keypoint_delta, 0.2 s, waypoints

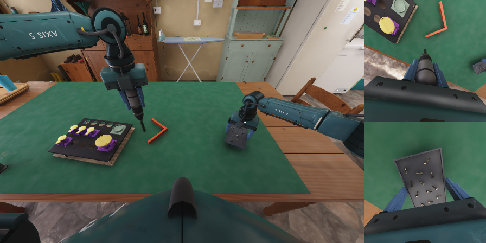R 289 488 413, 0 100 0, -90 0 44, 96. L -158 244 336, 1 100 1, 97 -1 26, 35. Base. Head 0 44. Camera 535, 0 70 72, 100 0 0

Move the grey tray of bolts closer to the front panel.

R481486414502501555498501445 L500499500490501496509500501 B500500500
